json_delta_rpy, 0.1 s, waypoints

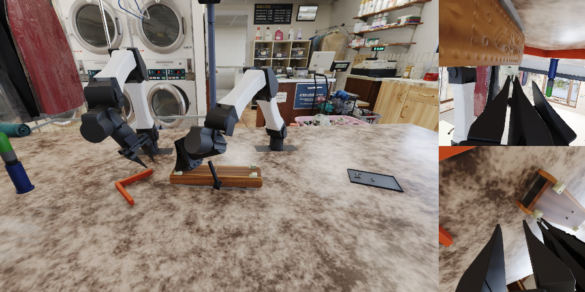R 338 -225 852, -2 55 -83, -62 65 44, 28. L 347 -125 829, -44 -80 -42, 86 -50 5, 6. Camera 922 -11 1167, -91 4 -41, 5 100 -1

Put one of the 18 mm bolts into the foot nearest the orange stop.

{"right": {"position": {"x": 0.6, "y": 0.2, "z": -0.6}, "rotation": {"roll": 0.0, "pitch": 0.0, "yaw": 0.1}}, "left": {"rotation": {"roll": 0.1, "pitch": 0.2, "yaw": -0.3}, "grip": 0.19}}
